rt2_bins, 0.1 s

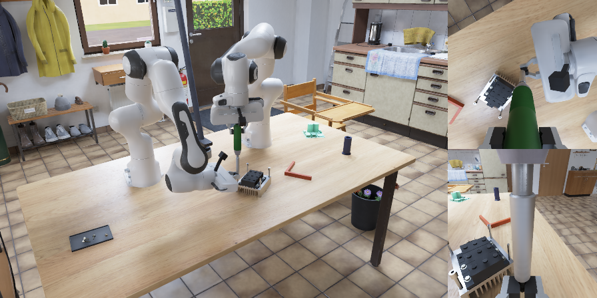R 516 -142 154, 18 98 -13, 98 -18 0, 4. L 519 -132 348, 2 -2 -100, -42 -91 1, 30. Camera 1548 -870 845, -76 50 -41, 56 83 -3

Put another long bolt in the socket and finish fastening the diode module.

0 128 128 128 128 128 128 195 128 128 128 128 128 128 254
